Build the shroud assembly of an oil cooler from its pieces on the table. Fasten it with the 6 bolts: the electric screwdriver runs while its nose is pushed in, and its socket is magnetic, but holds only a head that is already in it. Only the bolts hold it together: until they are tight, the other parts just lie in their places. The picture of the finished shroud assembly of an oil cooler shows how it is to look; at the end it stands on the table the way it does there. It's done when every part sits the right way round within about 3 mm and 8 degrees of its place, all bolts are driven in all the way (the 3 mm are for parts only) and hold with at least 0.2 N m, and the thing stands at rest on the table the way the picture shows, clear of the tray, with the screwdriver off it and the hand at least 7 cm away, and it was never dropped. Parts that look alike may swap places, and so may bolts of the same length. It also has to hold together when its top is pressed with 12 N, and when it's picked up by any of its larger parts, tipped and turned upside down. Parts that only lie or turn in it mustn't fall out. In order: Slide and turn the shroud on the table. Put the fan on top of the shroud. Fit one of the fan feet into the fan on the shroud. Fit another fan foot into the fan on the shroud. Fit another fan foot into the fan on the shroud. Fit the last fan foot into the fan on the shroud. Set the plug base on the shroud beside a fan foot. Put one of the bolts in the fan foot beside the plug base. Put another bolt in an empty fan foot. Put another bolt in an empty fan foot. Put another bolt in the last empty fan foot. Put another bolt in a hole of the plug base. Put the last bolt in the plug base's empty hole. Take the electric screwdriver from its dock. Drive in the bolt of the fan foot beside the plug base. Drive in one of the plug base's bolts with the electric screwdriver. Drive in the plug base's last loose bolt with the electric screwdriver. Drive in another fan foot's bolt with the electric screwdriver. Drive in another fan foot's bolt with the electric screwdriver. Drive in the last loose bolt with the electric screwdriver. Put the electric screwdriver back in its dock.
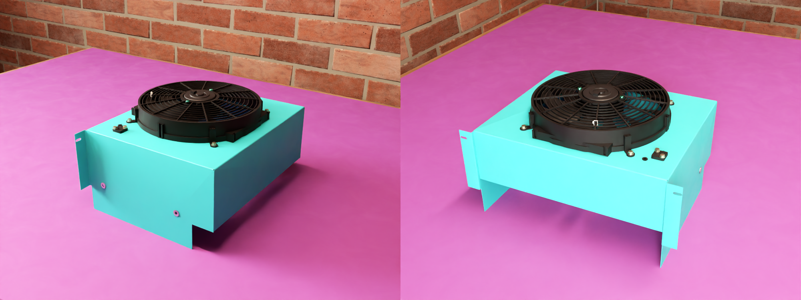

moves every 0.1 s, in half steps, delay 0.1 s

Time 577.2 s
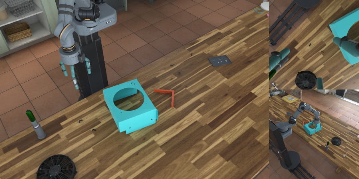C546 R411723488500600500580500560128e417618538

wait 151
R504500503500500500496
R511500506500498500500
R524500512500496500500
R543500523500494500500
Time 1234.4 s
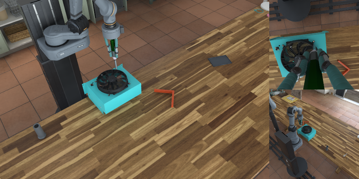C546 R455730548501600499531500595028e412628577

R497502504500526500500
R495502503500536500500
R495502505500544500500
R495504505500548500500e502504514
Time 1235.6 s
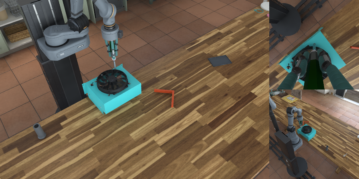C546 R454734550500600500576500565028e413628579

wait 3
R500500500
R500502500
hold
R500502500
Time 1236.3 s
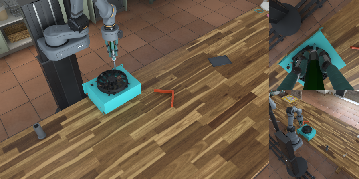C546 R454734550500600500576500565028e414629579

hold
R500500500
R500502500
R500504500
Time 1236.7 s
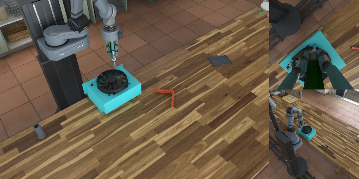C546 R454735550500600499576500565028e414629579

R500498500
hold
hold
hold
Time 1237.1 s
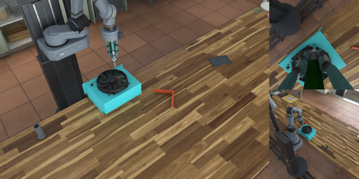C546 R454735550500600500576500565028e414629579

hold
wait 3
R500500502
hold
R498502500
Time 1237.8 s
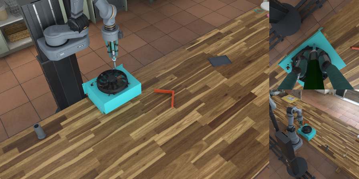C546 R454735550500600500576500565028e414629579

R498500500
R498500500
R500500502
R502500502
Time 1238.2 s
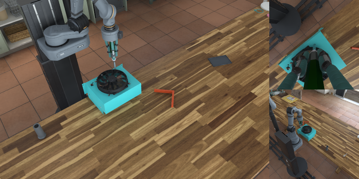C546 R454735550500600500576500565028e414629579

R502500502
R502500502
R500500502500492500500
R498500502500476500500
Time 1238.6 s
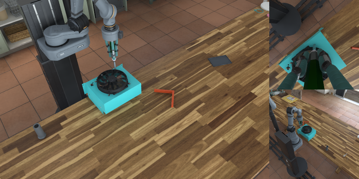C546 R454735551500600499575501566028e414629579

R496500499500466500500
R496500499502464500500
R498500500502464500500
R500500502502464500500
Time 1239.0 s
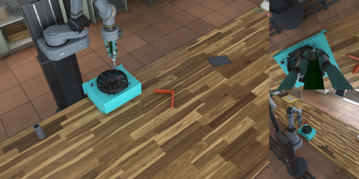C546 R453735551500600499557501582028e413628579

R499500504500464502500
R501500504500464502500
R500500502502464500500
R500500500504464501500
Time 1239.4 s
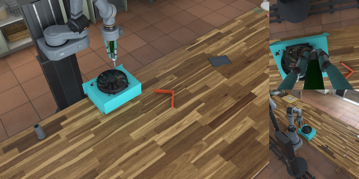C546 R453735551500600498532502595028e413628579

R498500500502464500500
R498500502502464500500
R498500502502464500500
R500500502502464502500
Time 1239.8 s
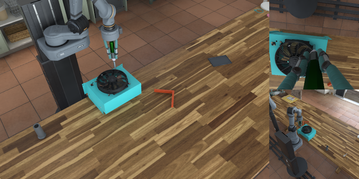C546 R453735551501600499504501600028e412628577

R500500502502464502500
R500500502502464502500
R500502500502474500500
R500500498
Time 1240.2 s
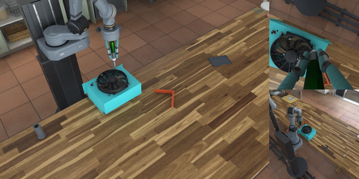C546 R453735551500600499477501597028e412628576

R503500496502498500500
R505500497
R505500497
R503500496
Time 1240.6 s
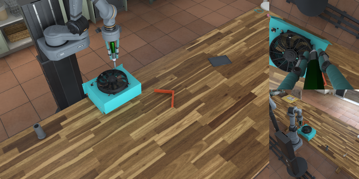C546 R454735550500600500475500597028e412628575

hold
hold
hold
hold
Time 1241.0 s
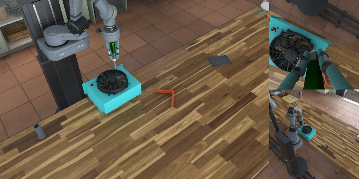C546 R454736550500600500475500597028e413628575

hold
hold
hold
hold
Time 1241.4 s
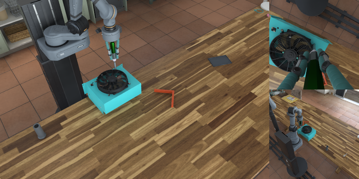C546 R454736550500600500475500597028e413628575

hold
hold
hold
hold
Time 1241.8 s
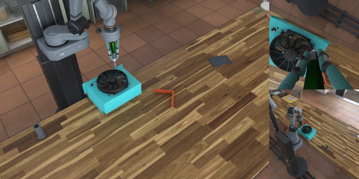C546 R454735550500600500475500597028e413628575

hold
hold
hold
hold
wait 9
